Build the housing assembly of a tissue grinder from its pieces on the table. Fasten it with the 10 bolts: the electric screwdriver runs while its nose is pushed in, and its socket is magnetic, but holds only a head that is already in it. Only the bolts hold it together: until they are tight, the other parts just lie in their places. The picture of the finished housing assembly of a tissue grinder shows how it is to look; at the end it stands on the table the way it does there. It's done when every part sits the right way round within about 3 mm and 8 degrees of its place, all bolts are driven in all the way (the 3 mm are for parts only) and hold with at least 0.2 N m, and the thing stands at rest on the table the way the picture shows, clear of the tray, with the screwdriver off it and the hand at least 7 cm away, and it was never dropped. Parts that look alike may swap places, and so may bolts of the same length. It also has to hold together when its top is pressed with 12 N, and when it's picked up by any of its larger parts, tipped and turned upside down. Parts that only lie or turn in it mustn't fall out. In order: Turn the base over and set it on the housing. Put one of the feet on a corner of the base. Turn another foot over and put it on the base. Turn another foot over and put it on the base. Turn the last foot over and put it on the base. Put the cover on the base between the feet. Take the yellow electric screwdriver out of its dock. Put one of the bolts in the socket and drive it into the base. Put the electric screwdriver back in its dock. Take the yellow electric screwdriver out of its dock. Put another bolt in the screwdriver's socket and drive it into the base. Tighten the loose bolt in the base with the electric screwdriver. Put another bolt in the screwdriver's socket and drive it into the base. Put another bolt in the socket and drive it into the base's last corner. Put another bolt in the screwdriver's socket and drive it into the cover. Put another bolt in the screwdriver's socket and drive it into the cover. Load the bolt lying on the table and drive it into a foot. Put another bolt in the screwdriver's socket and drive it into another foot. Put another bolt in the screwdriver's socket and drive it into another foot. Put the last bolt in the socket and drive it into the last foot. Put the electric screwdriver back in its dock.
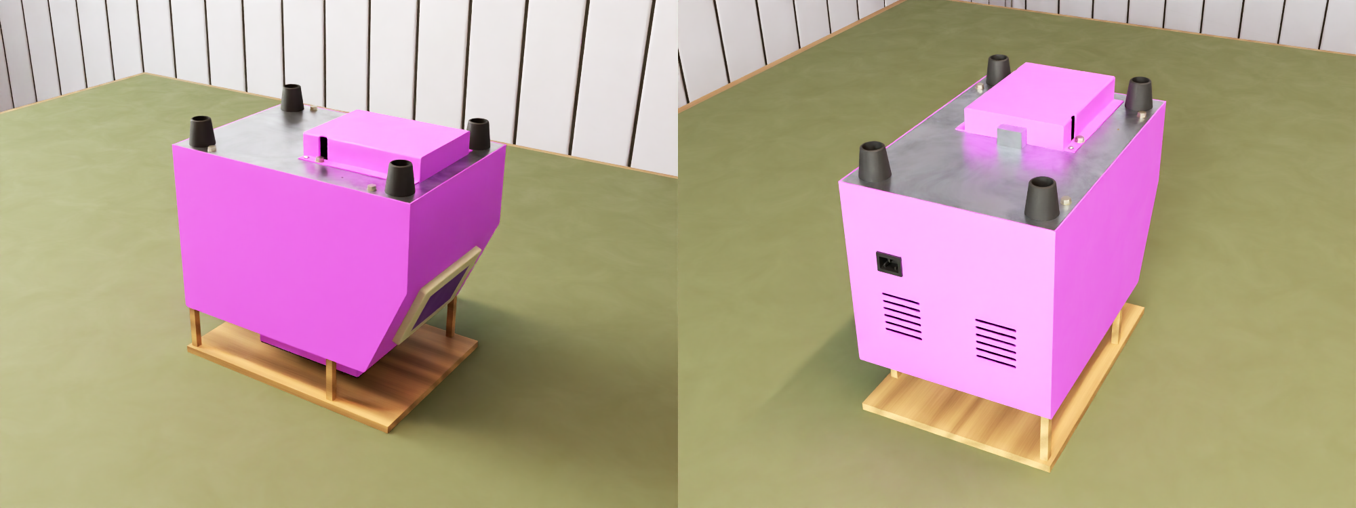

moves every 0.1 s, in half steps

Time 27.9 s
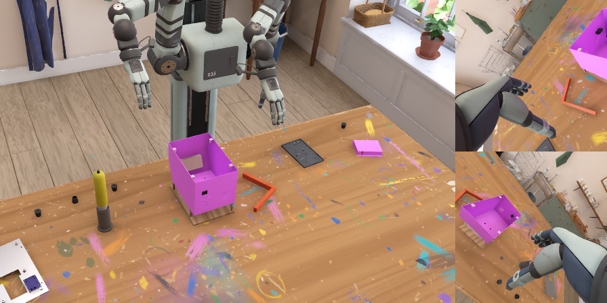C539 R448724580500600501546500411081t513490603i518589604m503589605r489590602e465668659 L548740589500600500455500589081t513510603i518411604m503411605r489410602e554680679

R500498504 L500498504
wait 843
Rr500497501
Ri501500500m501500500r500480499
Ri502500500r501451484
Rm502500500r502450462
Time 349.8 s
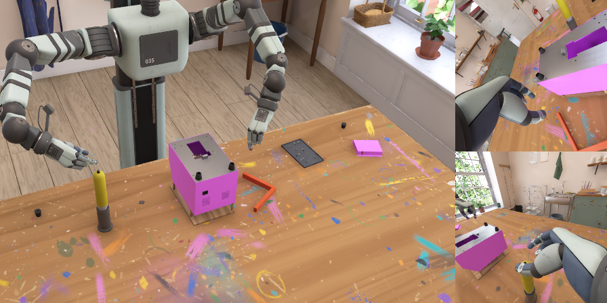C539 R418738521560561551565500424023t512515605i513564605m505537562r492534555e360696586 L538752565499600497537503593018t513482605i512439605m505464562r491466555e527673646

L568526575500482500500
L566526575500482500500
L568526575502480500500
L571528577502480500500
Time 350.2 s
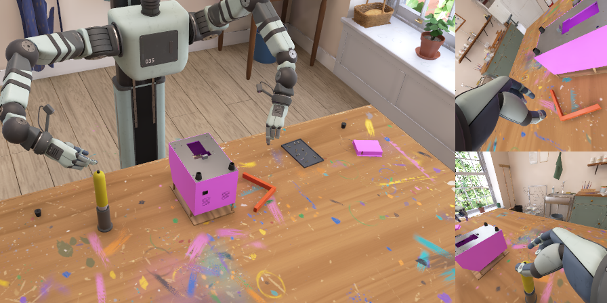C539 R418738521560561551565500424023t512515605i513564605m505537562r492534555e360696586 L553757581499600498524502597018t513482605i512439605m505464562r491466555e532669654

L568526575500480500500
L568528575500480500500
L568528575502480500500
L571528577502480500500
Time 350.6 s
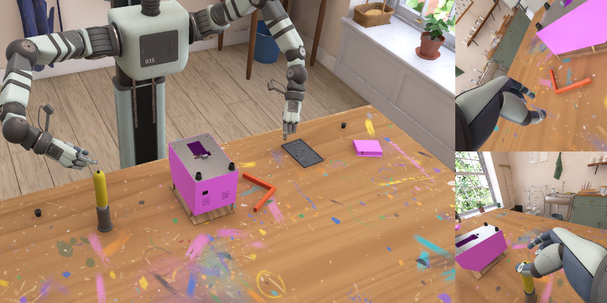C539 R418738521560561551565500424023t512515605i513564605m505537562r492534555e360696586 L568764597500600498509502600018t513482605i512439605m505464562r491466555e539669661

L571528577500482500500
L569528577500482500500
L569528577500480500500
L568528575500480500500
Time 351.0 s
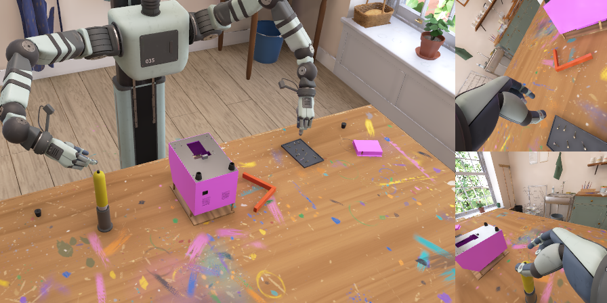C539 R418738521560561551565500424023t512515605i513564605m505537562r492534555e360696586 L583770613500600498494502600018t513482605i512439605m505464562r491466555e547672669

L568528575502480500500
L566528573502480500500
L566528573500480498500
L566528575500480498500
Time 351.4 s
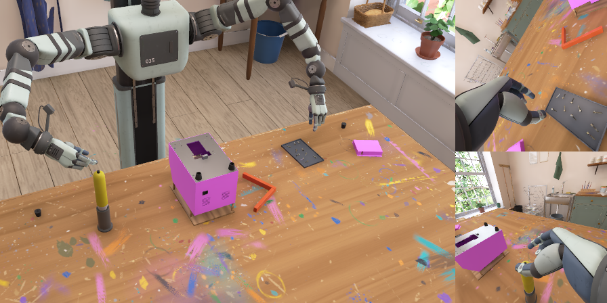C539 R418738521560561551565500424023t512515605i513564605m505537562r492534555e360696586 L598776629501600498479502598018t513482605i512439605m505464562r491466555e554677677

L568526575500480500500
L568526575500482500500
L566526575502482500500
L566526573502480500500
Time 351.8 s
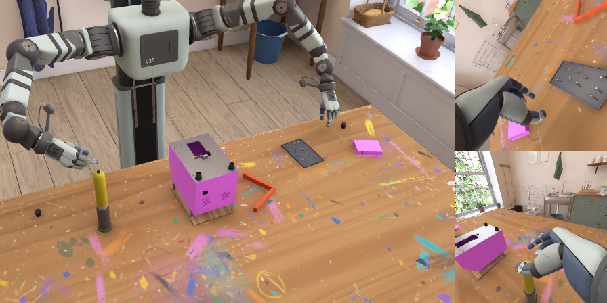C539 R419738521560562551565500424023t512515605i513564605m505537562r492534555e360696586 L613782645500600500466501594018t513482605i512439605m505464562r491466555e560685686

L568528573500480500500
L568528573500480500500
L566528573500480500500
L566528573500480498500
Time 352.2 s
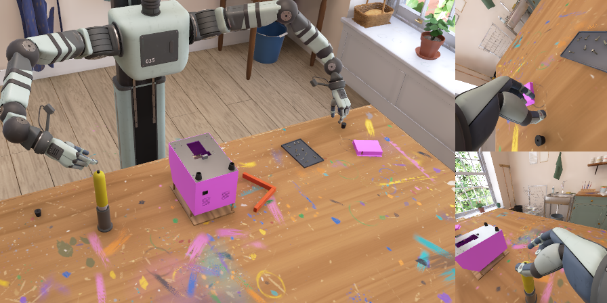C539 R419738521560562551565500424023t512515605i513564605m505537562r492534555e360696586 L627789661500600500452500588018t513482605i512439605m505464562r491466555e565696694

L562526568500482498500
L553522561500484500500
L539516546500488500500
L526508531500492498500
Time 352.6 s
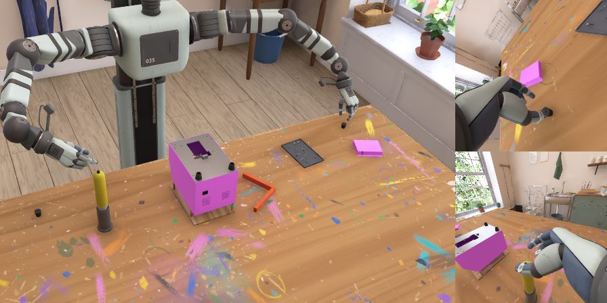C539 R419738522560562551565500424023t512515605i513564605m505537562r492534555e360696586 L638793672500600500443500582018t513482605i512439605m505464562r491466555e567709702

L514502517500494498500
hold
L498498502
hold
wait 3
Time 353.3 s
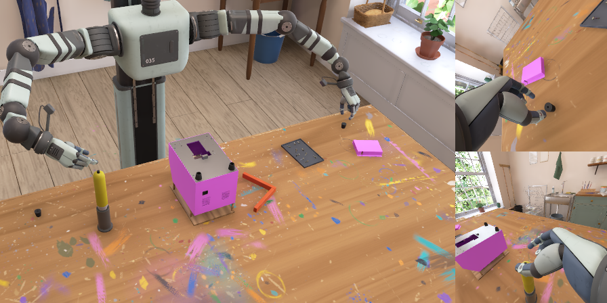C539 R419738522560562551565500424023t512515605i513564605m505537562r492534555e360696586 L639794674500600500441501581018t513482605i512439605m505464562r491466555e567711703

hold
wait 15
L498502500
L498510500
L498520502
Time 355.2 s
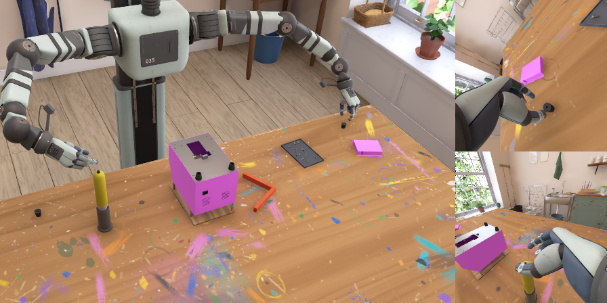C539 R419738521560562551565500424023t512515605i513564605m505537562r492534555e360696586 L639795673500600500442501581018t513482605i512439605m505464562r491466555e567712703

L498530502
L498536502
L498534502
L498526502
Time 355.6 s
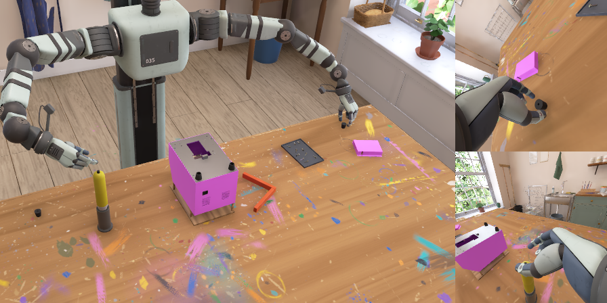C539 R419738522560562551565500424023t512515605i513564605m505537562r492534555e360696586 L640803674500600500442500581018t513482605i512439605m505464562r491466555e567720702

L498516500
L498508500500500500500
hold
hold
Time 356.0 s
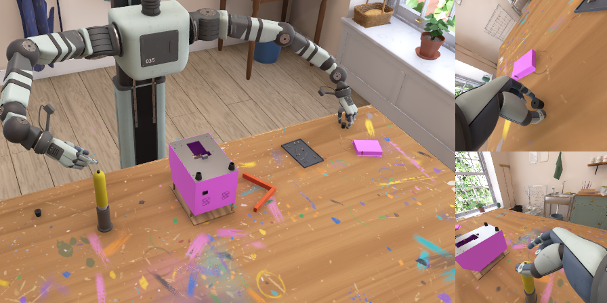C539 R419738522560562551565500424023t512515605i513564605m505537562r492534555e360696586 L640805674500600500442500581018t513482605i512439605m505464562r491466555e566723702

hold
Lt500496500i500503500
Lt500495500i500505500
Lt500495500
Lt500495500i500505500
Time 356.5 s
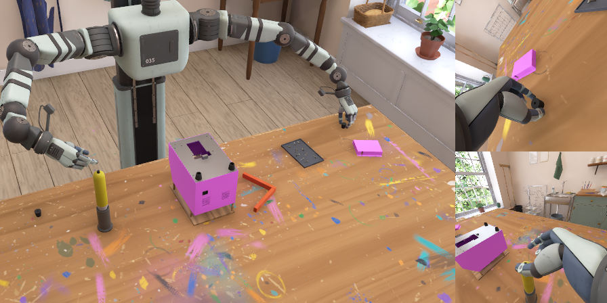C539 R419738522560562551565500424023t512515605i513564605m505537562r492534555e360696586 L640805674500600500442500581011t513477605i513443605m505464562r491466555e566723702

Lt499496500i500505500
Lt500495500i501505500
Lt500499500i500502500
Lt501495499i501504499m500500499
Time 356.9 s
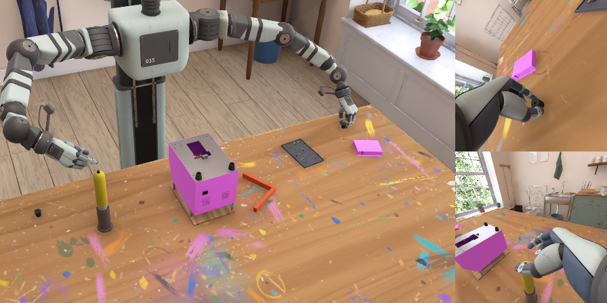C539 R419738522560562551565500424023t512515605i513564605m505537562r492534555e360696586 L640805674500600500442500581008t513475605i513446606m505464562r491466555e566723702

Lt501494498i501506498m500500497r500500497
Lt501492498i501507498
Lm500500497
Lm500500497r500500498
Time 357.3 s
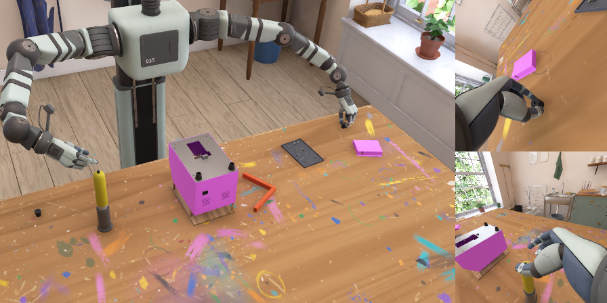C539 R419738522560562551565500424023t512515605i513564605m505537562r492534555e360696586 L640805674500600500442500581006t513474605i513447605m505463559r491466552e566723702

Lr500500498
Lm500500498
Lr500499498
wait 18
Lt501493498
hold
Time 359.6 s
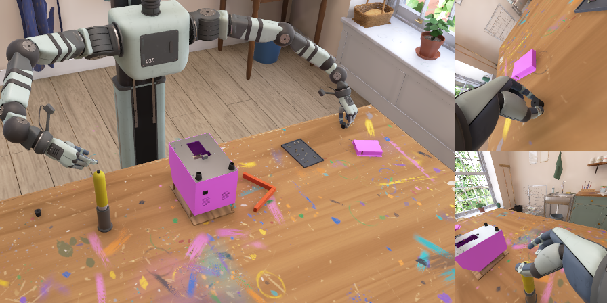C539 R419738522560562551565500424023t512515605i513564605m505537562r492534555e360696586 L640805674500600500442500581006t513474605i513447605m506463556r491465549e566723702

hold
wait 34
Lt501493498
hold
hold
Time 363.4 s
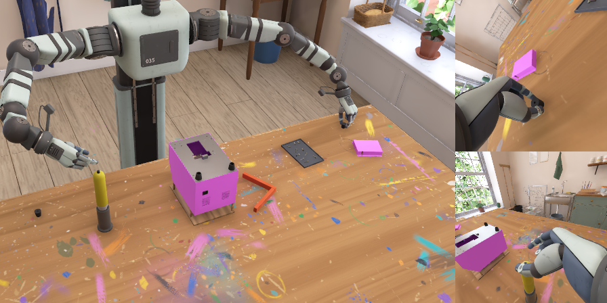C539 R419738522560562551565500424023t512515605i513564605m505537562r492534555e360696586 L640805674500600500442500581006t513474604i513447605m506463556r491465549e566723702

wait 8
Lt501494499
hold
hold
Lt501493498
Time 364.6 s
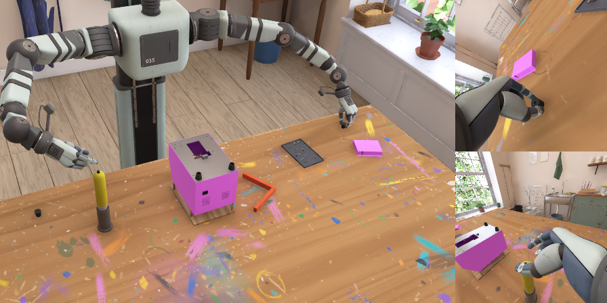C539 R419738522560562551565500424023t512515605i513564605m505537562r492534555e360696586 L640805674500600500442500581006t514474605i513447605m506463556r491465549e566723702

hold
hold
hold
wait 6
Lt500494498
